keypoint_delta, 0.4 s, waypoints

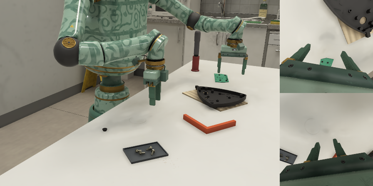R 56 381 972, 2 100 1, 39 -1 92, 43. L 433 368 1309, -1 100 -1, -98 -1 20, 100. Base. Camera 455, 0 34 94, 100 0 0

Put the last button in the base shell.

R372502425477499512514500488 L500500500500500499500500500 B500500500
